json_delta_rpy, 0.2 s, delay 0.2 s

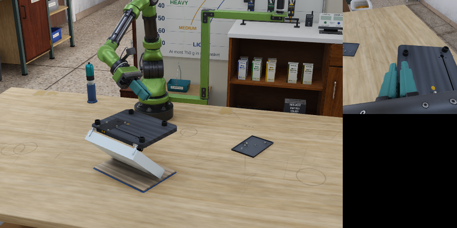R 379 90 246, 37 77 -52, 93 -30 21, 9. Camera 1824 575 840, -88 -24 -40, -26 97 -1

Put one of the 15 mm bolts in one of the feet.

{"arm": {"position": {"x": -23.1, "y": 39.2, "z": -6.8}, "rotation": {"roll": -7.4, "pitch": 1.1, "yaw": 1.7}}}
